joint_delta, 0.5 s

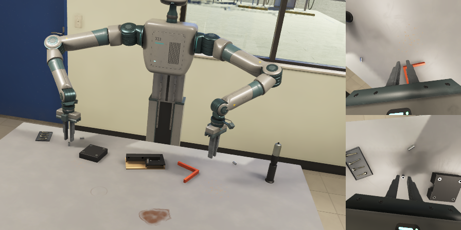R joints 59 71 -101 107 -114 55 -123, 426 -469 50, -1 1 -100, 22 98 1, 28. L joints 79 55 -106 107 76 -68 114, 539 332 149, 0 0 -100, 85 -52 0, 21. Torso joints 851. Camera 2166 275 1020, -92 -9 -39, -14 99 10

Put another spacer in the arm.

R493494499492494492503500 L500500500500500500500500
